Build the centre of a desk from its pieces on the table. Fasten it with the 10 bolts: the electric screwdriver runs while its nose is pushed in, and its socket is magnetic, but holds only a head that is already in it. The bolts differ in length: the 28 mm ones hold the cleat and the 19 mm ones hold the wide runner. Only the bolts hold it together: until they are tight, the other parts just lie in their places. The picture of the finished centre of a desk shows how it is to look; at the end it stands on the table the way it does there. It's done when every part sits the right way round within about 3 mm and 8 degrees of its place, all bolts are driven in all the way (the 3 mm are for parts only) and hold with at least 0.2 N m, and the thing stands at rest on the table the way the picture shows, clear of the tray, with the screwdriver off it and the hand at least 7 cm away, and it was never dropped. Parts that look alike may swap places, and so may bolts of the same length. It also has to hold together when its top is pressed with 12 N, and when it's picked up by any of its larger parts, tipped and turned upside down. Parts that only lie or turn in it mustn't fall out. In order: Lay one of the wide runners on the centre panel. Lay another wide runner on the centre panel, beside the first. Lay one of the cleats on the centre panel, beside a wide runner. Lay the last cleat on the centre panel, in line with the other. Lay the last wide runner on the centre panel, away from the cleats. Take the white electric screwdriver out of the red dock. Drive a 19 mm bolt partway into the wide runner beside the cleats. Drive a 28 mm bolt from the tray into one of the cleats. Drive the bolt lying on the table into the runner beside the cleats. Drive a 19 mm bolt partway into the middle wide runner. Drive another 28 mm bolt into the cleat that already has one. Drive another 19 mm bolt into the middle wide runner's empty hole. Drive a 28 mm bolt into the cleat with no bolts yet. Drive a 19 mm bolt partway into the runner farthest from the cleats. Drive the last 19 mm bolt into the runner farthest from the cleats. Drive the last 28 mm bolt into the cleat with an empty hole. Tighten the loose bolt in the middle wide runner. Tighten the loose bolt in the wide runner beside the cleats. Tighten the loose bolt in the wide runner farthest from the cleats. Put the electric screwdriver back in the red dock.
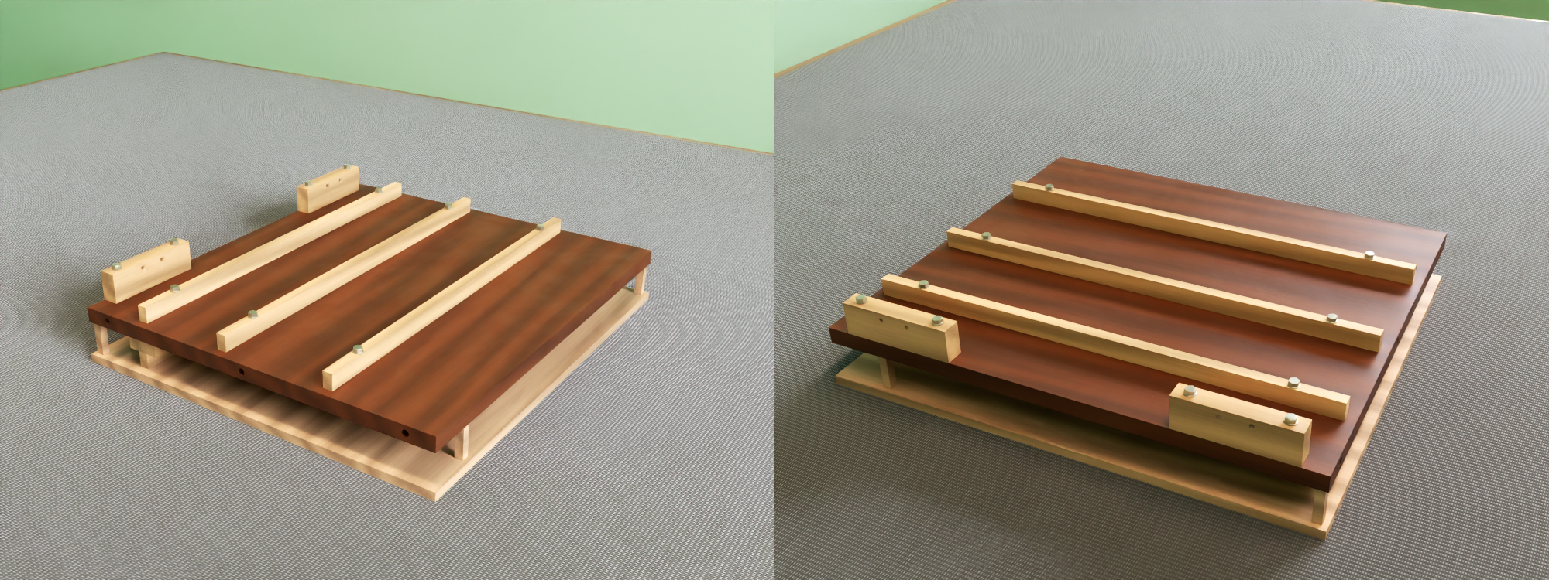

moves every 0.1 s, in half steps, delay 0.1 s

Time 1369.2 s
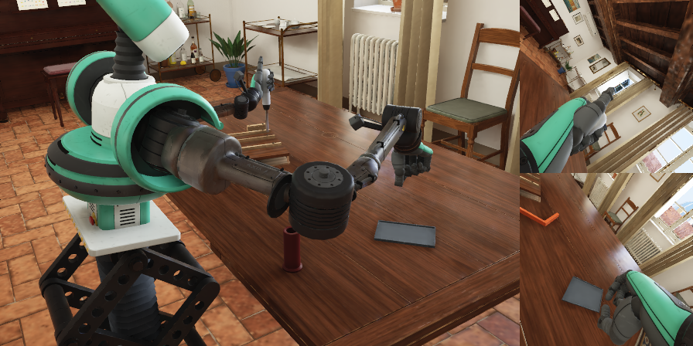C524 R575632518501600500550499587002t518535606i518559608m507544575r490540566l479539560e517592427 L510607700591476534537511408000t569406579i521466576m505472564r489474560l474470566e404623619

hold
hold
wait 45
L499502502
L497504501
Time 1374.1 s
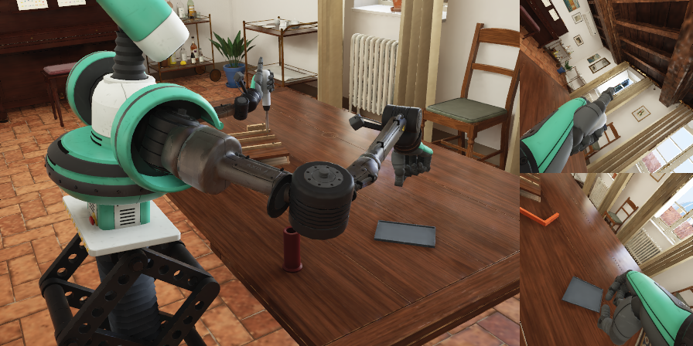C524 R575632518501600500550499587002t518535606i518559608m507544575r490540566l479539560e517592427 L510608700591475534537511408000t569406579i521466576m505472564r489474560l474470566e405624619

L497504501
hold
L500498500
hold
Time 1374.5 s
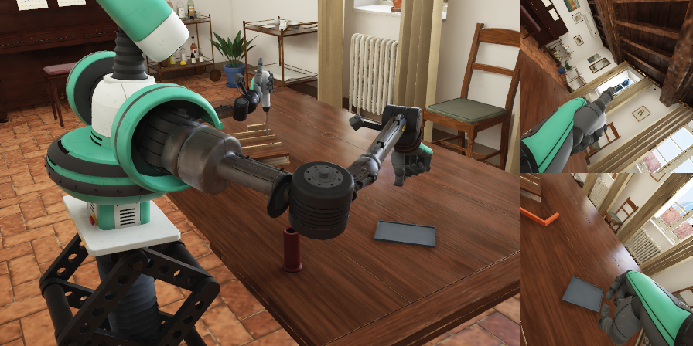C524 R575632518501600500550499587002t518535606i518559608m507544575r490540566l479539560e517592427 L510608700591475534537511408000t569406579i521466576m505472564r489474560l474470566e404624618

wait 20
L500500500
L500502500
L501504498
hold
L500500500
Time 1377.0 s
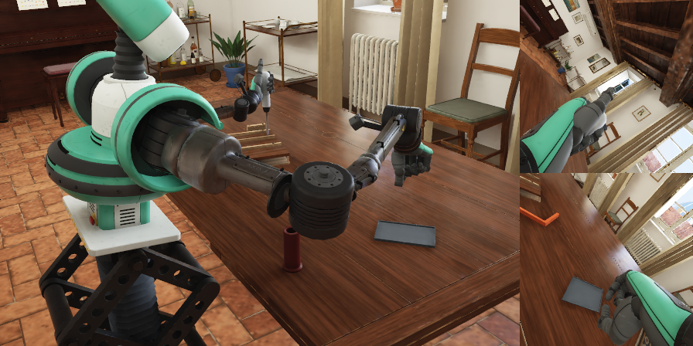C524 R575632518501600500550499587002t518535606i518559608m507544575r490540566l479539560e517592427 L510609700591475534537511408000t569406579i521466576m505472564r489474560l474470566e405624618

L500502500
L497502501
L496504501
L496504499
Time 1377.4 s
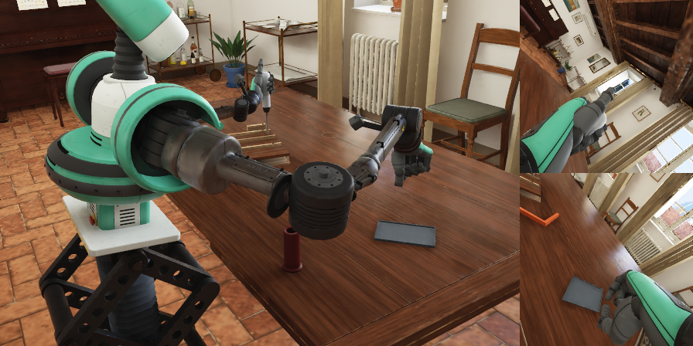C524 R575632518501600500550499587002t518535606i518559608m507544575r490540566l479539560e517592427 L510609700591476534537511408000t569406579i521466576m505472564r489474560l474470566e405624618

L499498497
L501500496
L503500499
hold
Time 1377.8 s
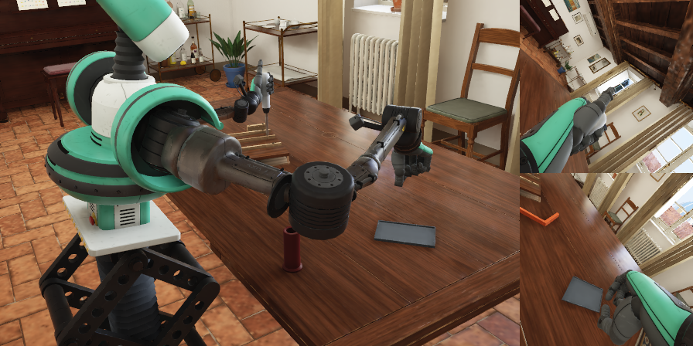C524 R575632518501600500550499587002t518535606i518559608m507544575r490540566l479539560e517592427 L509610700591475534537511408000t569406579i521466576m505472564r489474560l474470566e405624618

hold
L497500501
hold
hold
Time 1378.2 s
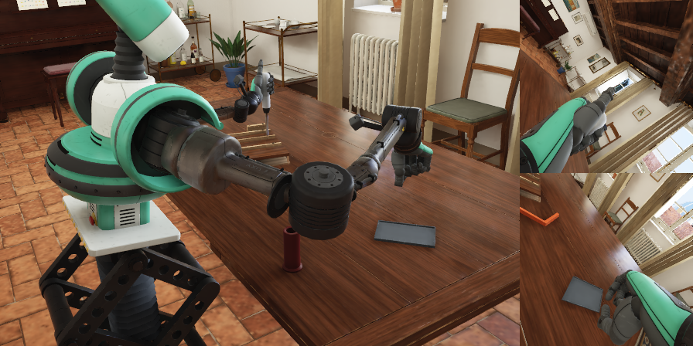C524 R575632518501600500550499587002t518535606i518559608m507544575r490540566l479539560e517592427 L510610700591476534537511408000t569406579i521466576m505472564r489474560l474470566e405624618

hold
hold
hold
hold
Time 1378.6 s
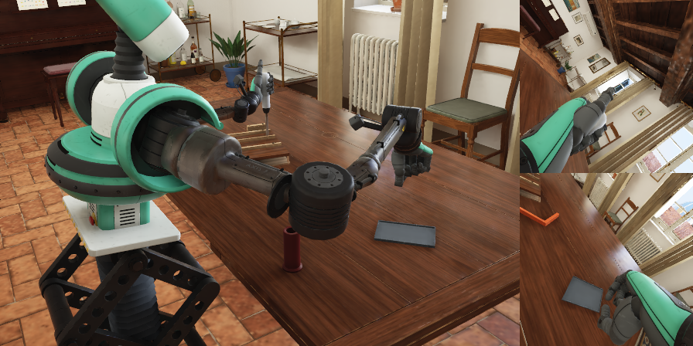C524 R575632518501600500550499587002t518535606i518559608m507544575r490540566l479539560e517592427 L509610700591476534537511408000t569406579i521466576m505472564r489474560l474470566e405624618

L500502500
L500506500
L500508500
L498508499
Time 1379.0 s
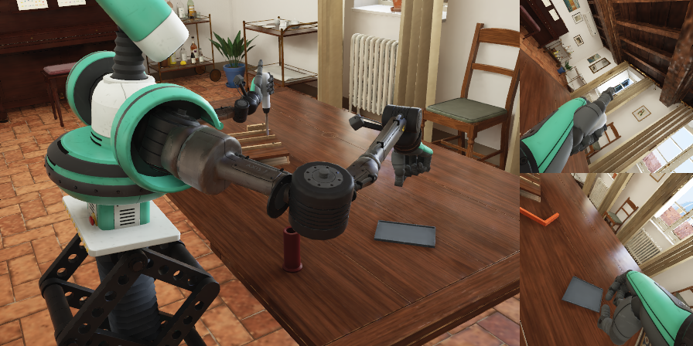C524 R574632518501600500550499587002t518535606i518559608m507544575r490540566l479539560e517592427 L509610700591476534537511408000t569406579i521466576m505472564r489474560l474470566e405624618

L498508499
L500510500
L500510500
hold
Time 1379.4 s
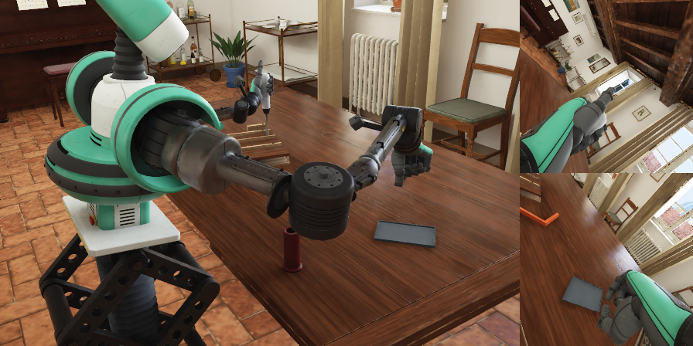C524 R574632518501600500550499587002t518535606i518559608m507544575r490540566l479539560e517592427 L510611700591476534537511408000t569406579i521466576m505472564r489474561l474470566e405624618

L499510502
hold
L498510499
L498510499
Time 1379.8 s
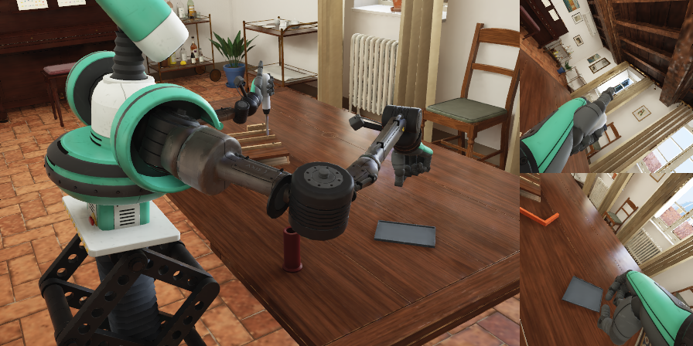C524 R574632518501600500550499587002t518535606i518559608m507544575r490540566l479539560e517592427 L510611700591476534537512408000t569406579i521466576m505472564r489474561l474470566e405624618

hold
L499512502
hold
hold
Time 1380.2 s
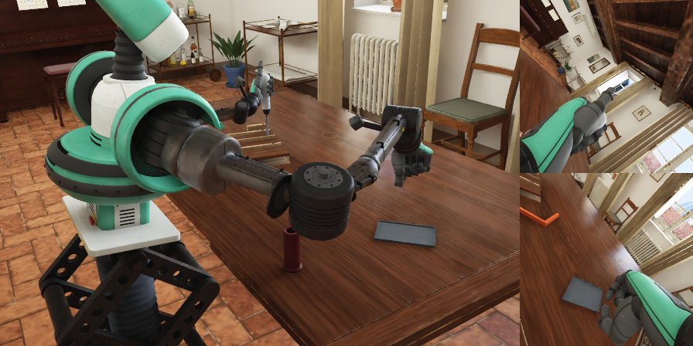C524 R574632518501600500550499587002t518535606i518559608m507544575r490540566l479539560e517592427 L510611700591476534537512408000t569406579i521466576m505472564r489474561l474470566e405624618

hold
L497512501
hold
hold
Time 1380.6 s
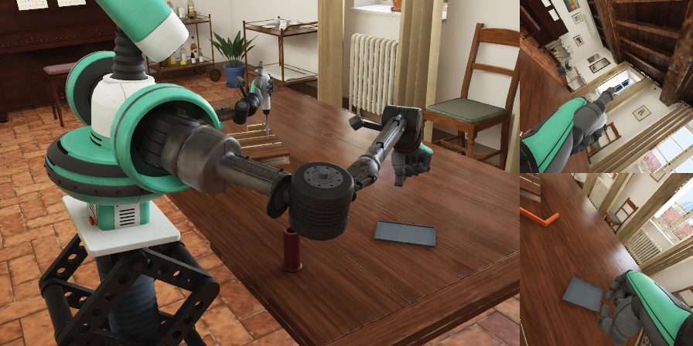C524 R574632518501600500550499587002t518535606i518559608m507544575r490540566l479539560e517592427 L510611700591476534537512408000t569407579i521466576m505472564r489474561l474470566e405625618

hold
L500512500
hold
hold
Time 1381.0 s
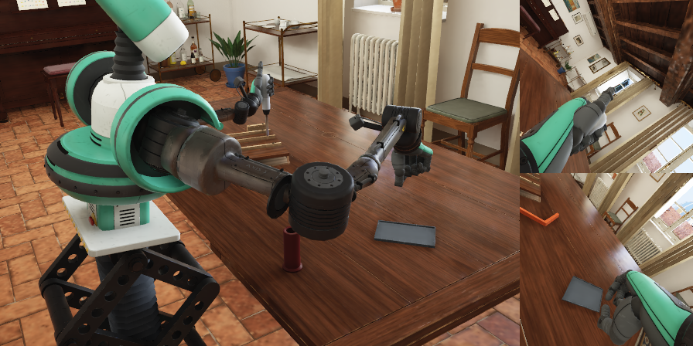C524 R574632518501600500550499587002t518535606i518559608m507544575r490540566l479539560e517592427 L510611700591476534537512408000t569407579i521466576m505472564r489474561l474470566e405625618

L497512501
hold
L499512502
L499514502
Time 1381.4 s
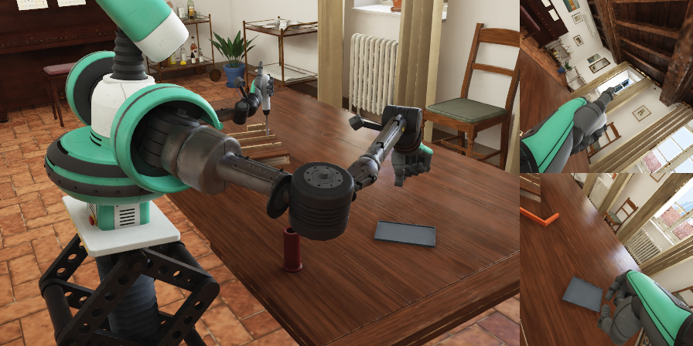C524 R574632518501600500550499587002t518535606i518559608m507544575r490540566l479539560e517592427 L509612700591476534537512408000t569407579i521466576m505472564r489474561l474470566e405625618

hold
hold
hold
hold
